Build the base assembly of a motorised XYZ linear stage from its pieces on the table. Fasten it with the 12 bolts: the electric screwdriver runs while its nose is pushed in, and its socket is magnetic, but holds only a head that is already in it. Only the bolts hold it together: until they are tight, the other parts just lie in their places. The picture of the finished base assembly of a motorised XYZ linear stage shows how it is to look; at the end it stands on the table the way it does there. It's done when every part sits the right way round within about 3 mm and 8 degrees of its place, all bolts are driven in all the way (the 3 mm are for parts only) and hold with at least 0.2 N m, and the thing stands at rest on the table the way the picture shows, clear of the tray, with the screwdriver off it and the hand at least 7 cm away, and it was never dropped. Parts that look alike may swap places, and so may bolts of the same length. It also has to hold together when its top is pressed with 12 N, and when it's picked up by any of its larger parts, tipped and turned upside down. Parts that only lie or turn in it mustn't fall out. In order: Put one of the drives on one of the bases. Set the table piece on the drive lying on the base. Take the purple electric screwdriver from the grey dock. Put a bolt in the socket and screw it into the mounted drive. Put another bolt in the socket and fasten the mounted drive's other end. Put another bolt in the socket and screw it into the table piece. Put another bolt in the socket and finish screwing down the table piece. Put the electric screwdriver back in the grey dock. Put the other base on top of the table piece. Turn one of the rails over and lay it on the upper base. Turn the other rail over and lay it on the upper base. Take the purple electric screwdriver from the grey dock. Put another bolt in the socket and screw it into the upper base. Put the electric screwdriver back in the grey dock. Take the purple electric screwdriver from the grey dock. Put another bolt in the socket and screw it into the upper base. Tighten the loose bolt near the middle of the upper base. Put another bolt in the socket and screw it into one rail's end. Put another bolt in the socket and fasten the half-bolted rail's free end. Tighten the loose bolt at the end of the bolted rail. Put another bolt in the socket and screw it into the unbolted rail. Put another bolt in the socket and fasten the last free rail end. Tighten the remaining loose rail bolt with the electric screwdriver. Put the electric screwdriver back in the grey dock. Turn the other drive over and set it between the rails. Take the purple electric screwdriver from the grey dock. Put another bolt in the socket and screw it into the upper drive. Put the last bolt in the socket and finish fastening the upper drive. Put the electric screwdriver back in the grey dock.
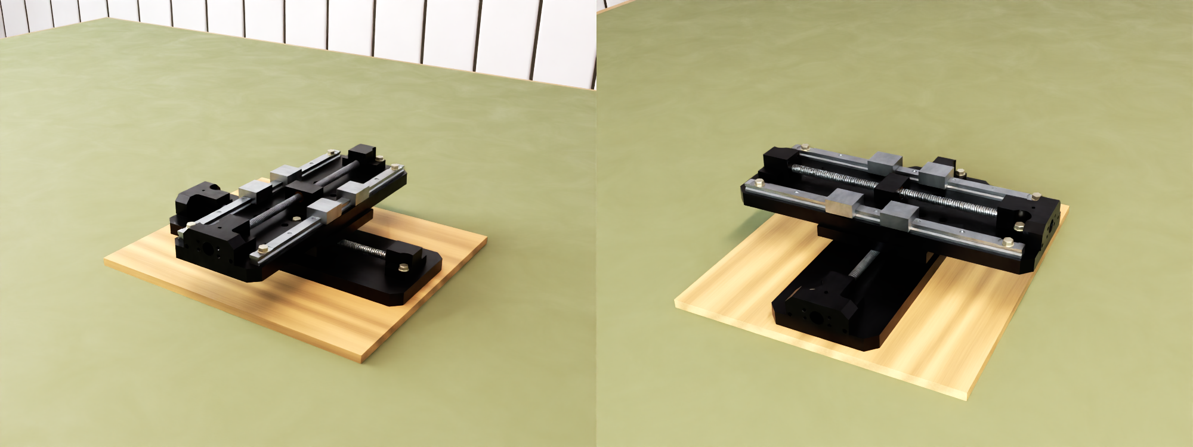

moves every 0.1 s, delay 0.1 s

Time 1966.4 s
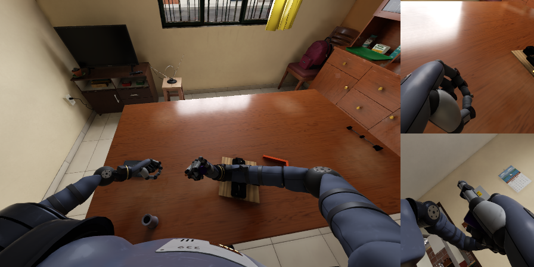C550 R489605288448468421447440559000t568595578i521533576m506528564r489526558l473535568e587598286 L451654315572566479475496403000t518459606i520447608m506455563r490457556l478458551e374595236 E509550

R479504491503495503500 L513500493497510492500
R489508495502497502500 L513499493497509492500
R496510498 L513499493497509493500
R499509499 L514499493496509493500
R500508499501500500500 L513500493496509493500
